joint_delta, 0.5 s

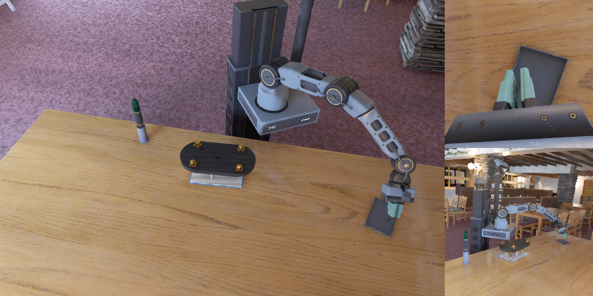R joints -24 70 51 -45 41 79, 724 196 60, 55 -26 -79, -42 -91 0, 9. Torso joints 480. Base. Camera 1112 -624 1088, -64 23 -73, 33 94 1

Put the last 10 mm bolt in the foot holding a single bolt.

R500505499498494501501
